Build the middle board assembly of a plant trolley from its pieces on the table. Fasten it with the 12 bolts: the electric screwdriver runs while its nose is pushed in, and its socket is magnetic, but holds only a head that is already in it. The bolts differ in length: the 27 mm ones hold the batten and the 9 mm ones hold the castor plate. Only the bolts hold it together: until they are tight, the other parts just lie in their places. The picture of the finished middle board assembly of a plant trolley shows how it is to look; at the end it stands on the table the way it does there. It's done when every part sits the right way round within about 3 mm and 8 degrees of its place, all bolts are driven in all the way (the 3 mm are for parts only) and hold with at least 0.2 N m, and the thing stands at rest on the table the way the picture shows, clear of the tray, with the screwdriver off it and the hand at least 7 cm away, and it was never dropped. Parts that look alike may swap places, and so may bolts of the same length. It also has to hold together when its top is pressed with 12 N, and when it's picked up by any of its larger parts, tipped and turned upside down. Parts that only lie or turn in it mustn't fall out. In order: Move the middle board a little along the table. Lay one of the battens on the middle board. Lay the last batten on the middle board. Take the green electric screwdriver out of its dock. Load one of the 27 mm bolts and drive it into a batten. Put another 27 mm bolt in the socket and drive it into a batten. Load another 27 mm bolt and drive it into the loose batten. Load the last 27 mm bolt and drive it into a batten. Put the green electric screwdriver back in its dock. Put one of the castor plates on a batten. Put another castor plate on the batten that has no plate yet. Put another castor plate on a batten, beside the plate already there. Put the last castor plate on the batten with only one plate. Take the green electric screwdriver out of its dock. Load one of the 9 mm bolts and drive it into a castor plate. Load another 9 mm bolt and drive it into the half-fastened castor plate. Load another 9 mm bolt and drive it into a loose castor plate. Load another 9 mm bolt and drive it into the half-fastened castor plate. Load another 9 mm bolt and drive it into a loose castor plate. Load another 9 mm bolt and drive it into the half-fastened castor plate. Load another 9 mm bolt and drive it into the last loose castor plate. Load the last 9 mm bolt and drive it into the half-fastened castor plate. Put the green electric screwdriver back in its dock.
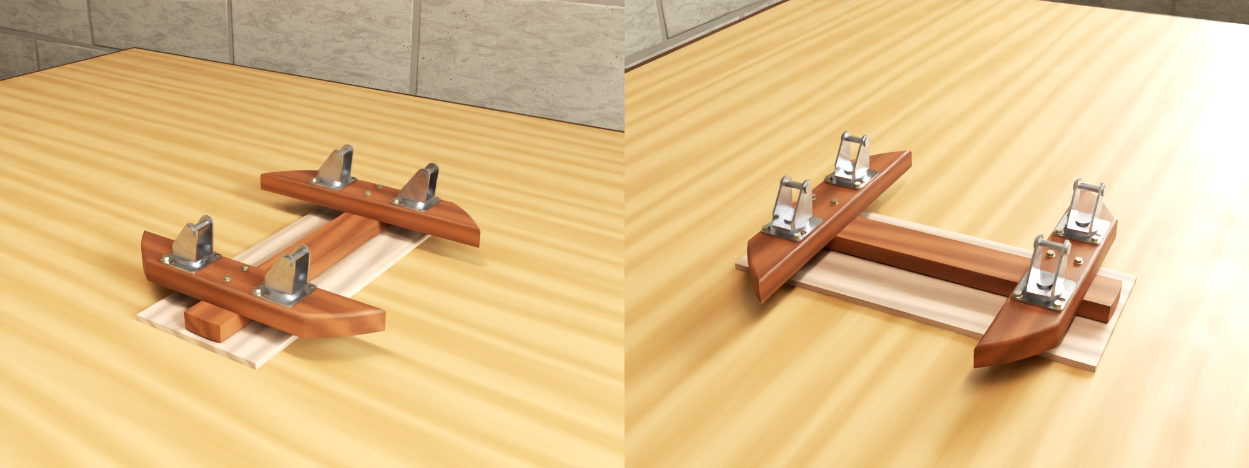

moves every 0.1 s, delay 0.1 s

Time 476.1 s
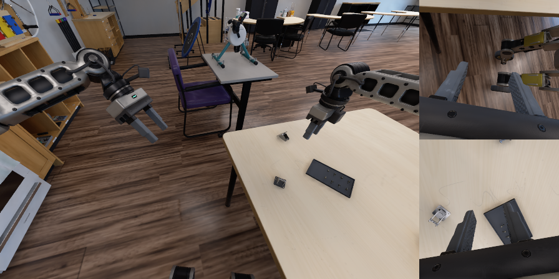C545 R592598354500600500584500554041e609535280 L464577330559577476488479403061e391545284 E505545

R521499482501505500500 L518499504500505500500 B516501520
R527499478501506500500 L523499505500507500500
R526499478500506501500 L524499505501506500500
R519500483500505501500 L518499503501504500500
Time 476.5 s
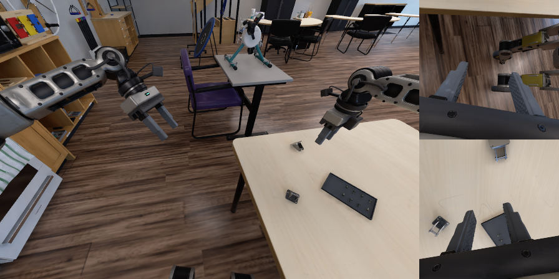C545 R603595342500600500589499545041e614531273 L473573332557577469477479405061e396542292 E505545

R510501491 L509500502500502500500
R503500497 L503501502500501500500
R501499499
L501500500
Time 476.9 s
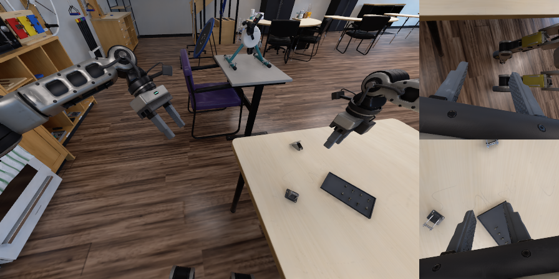C545 R607595339500600500591500542041e618531268 L477574333556577468475479406061e401543296 E505545

hold
hold
L499500500
R500500500 L500500500
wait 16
R500500501500500500519
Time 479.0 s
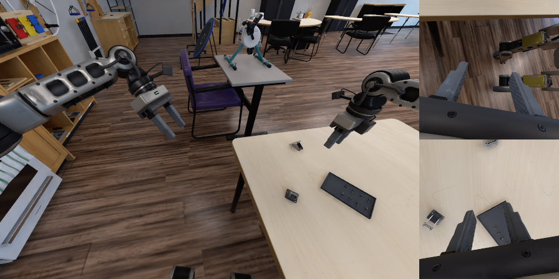C545 R607595339500600500591500542041e618531268 L477574333556577468475479406061e401543296 E505545

R499503505503500501500
R498507510506499503500
R497513517511499506500
R495517525516499508500
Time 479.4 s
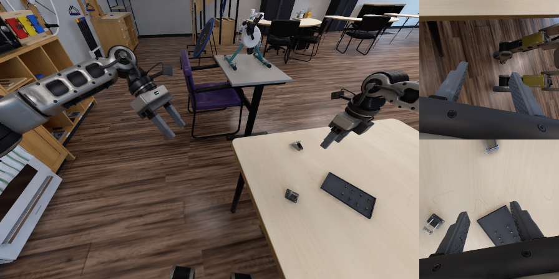C545 R607596341498600505590500543060e618532268 L477574333556577468475479406061e401543296 E505545

R493521533520498510500
R492524537523498511500
R492525536522498511500
R494524531520498510500
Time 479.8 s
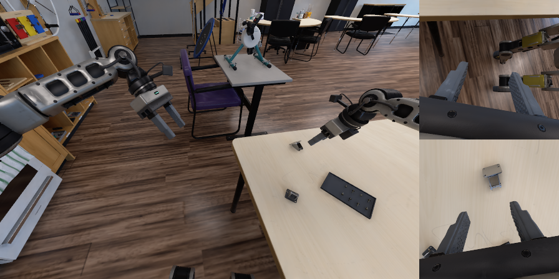C545 R604606356482592535589501545060e618541267 L477574333556577468475479406061e401543296 E505545

R496521523515499507500
R498518515510499504500
R498514509506499502500
R500510503
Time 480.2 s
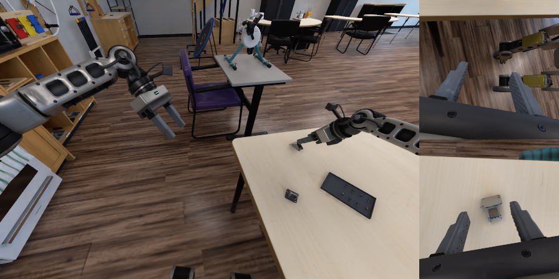C545 R602615365473582551588500547060e615549268 L477574333556577468475479406061e401543296 E505545

hold
R500501500
hold
hold
hold
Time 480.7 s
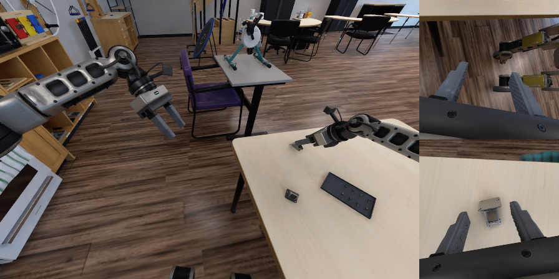C545 R602616365472581552588500547060e615549268 L477574333556577468475479406061e401543296 E505545

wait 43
R500502501
R499505502
R497509505
R496512508
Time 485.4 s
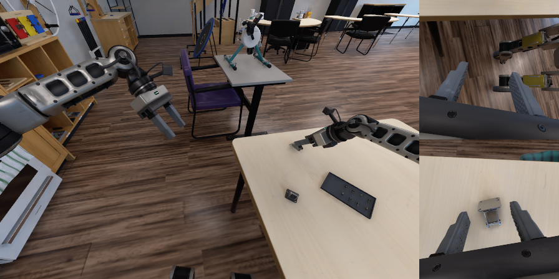C545 R602618366472581552588500547060e613551270 L477574333556577468475479406061e401543296 E505545

R495514509
R495514509
R496511507
R497507505
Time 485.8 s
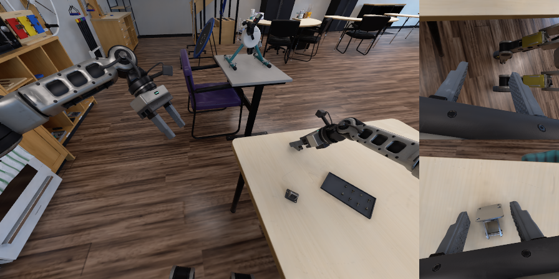C545 R599624370472581552588500548060e608554274 L477574333556577468475479406061e401543296 E505545

R499504503500500500500
R499503501500500500460
R500502500500500500460
R500501501500500500460
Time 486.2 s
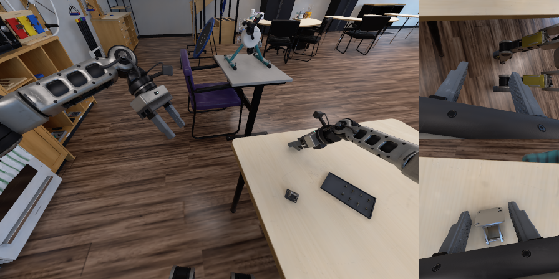C545 R599625371472581552588500547040e606555275 L477574333556577468475479406061e401543296 E505545

R500501501500500500490
R500501501500500500490
R500501501500500500490
hold
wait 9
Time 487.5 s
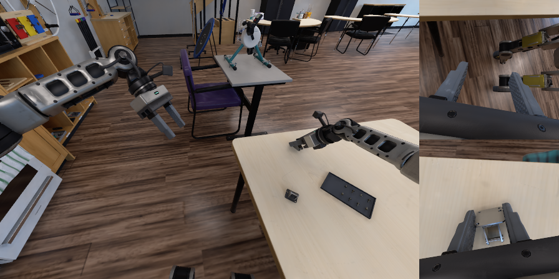C545 R599625371472581551588500548039e606555276 L477574333556577468475479406061e401543296 E505545

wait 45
L500500500500500500485
R500498500 L504500499501499500500
R500493500 L510500498502497501500
R500485500 L519499495503495502500
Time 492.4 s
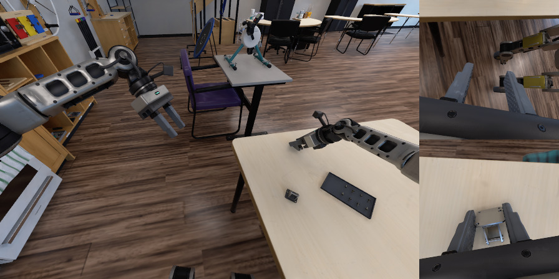C545 R599624371472581552588500547039e607555275 L479574332556578470477480405046e401543296 E505545

R501477499 L530498491505492503500
R498473496497502502500 L540498488507489504500
R494472492492504504500 L546498487509487505500
R489475485487507506500 L549497486510486505500
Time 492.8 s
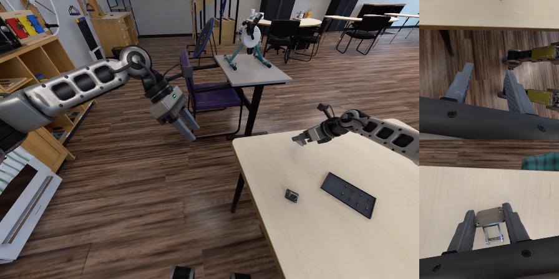C545 R598614369471583548589505545039e611548273 L495573328554583487492489401046e405541299 E505545

R484480478482509508500 L550497486510486504500
R480484473477512510500 L550497486510486504500
R477486471474513512500 L550496486509485505500
R476487469473514512500 L550496485509485505500
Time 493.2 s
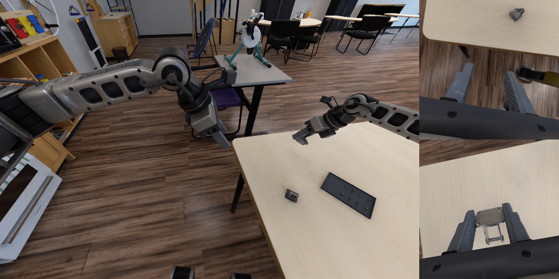C545 R590606359465590526593529524039e613542274 L517571322548587510513504401046e420536307 E505545

R475487468473514512500e498490505 L550497484510485505500
R474486468473514512500 L549497484510486505500
R474485467473514513500 L549496484509486504500
R474485468472514513500 L545496485509486504500
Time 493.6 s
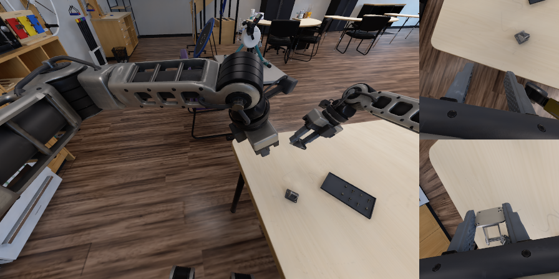C545 R581601346454589502589546493039e612539274 L536570315539587529530518406046e440531312 E505545

R474484469472514513500 L539496487508488504500
R474484470473513513500 L530497490506491503500
R475483470473514512500 L520498494504494501500
R475483471473514512500 L510499497502497501500
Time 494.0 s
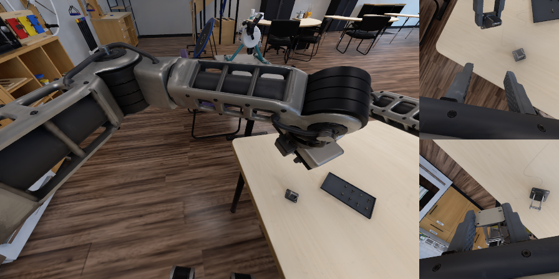C545 R568593331435572478572550451039e613540273 L552569310528585545544530415046e468525308 E505545

R475482471473514513500 L503499499501499500500
R477483474475513512500
R480485478478512510500 L500500500
R484488483483509508500
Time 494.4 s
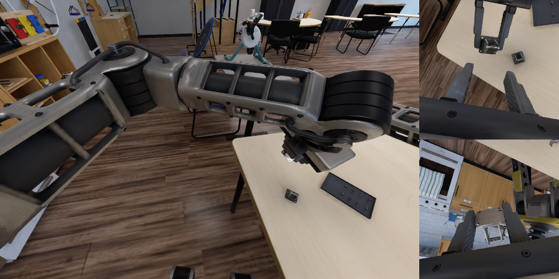C545 R559586320419550470551536422039e617542268 L553569310527585546545531416046e469525308 E505545

R490492488488506506500
R495495494494503503500
R498498498498501501500
hold
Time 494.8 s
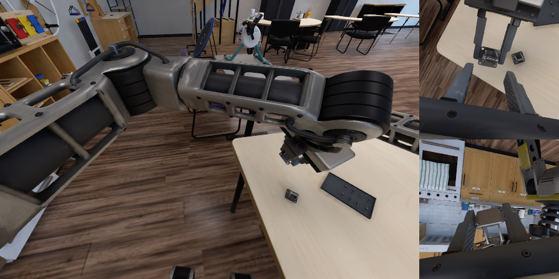C545 R556584317415542469545530416039e618543265 L553569310528585546545530416046e469525308 E505545

hold
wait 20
L501502501
L501505502
L502509504
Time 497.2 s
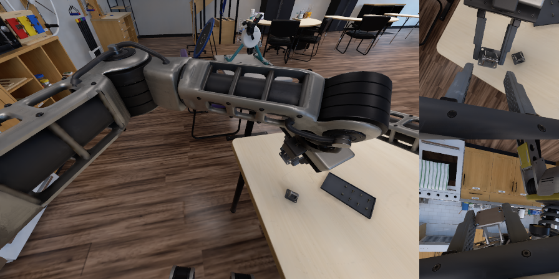C545 R556584317415542469545530416039e618543265 L553570310528585545545530416046e469525308 E505545

L504511506
L505515508
L505517509
L505516509
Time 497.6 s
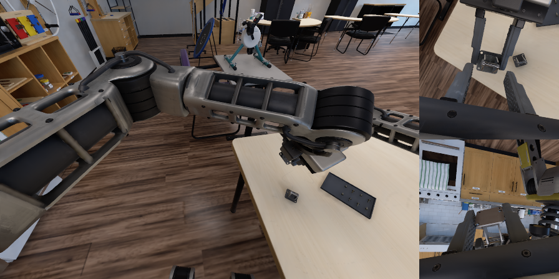C545 R556584317415542469545530416039e618543265 L555576314527585546545530416046e470529308 E505545

L505514507
L503510505
L502506504
L501503502
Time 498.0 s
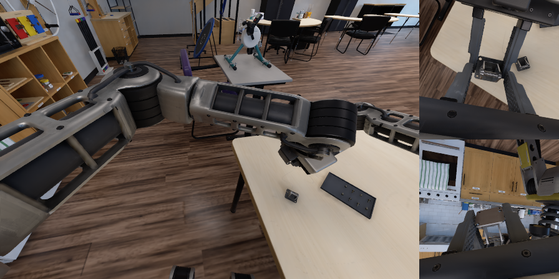C545 R556584317415542469545530416039e618543265 L556580316527585545545530416046e471531307 E505545

L501502500500500500460
L500501500500500500460
L500501501500500500462
hold
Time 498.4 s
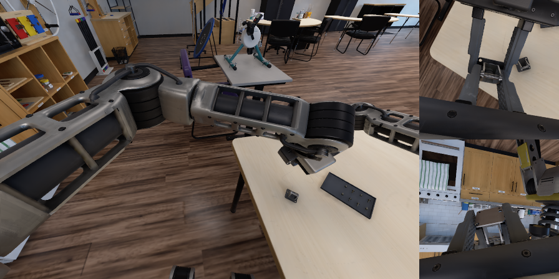C545 R556584317415543469545530416039e618543265 L557581316527585546545531416025e471531307 E505545

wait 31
R500500500500500500522
hold
hold
hold
